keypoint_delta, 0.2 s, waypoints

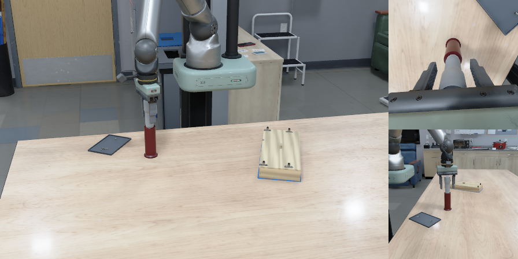R -154 624 1576, 0 100 0, -43 0 90, 60. Base. Camera 771, 0 39 92, 100 0 0

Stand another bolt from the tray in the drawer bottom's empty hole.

R501450499498501502498499502 B500500500
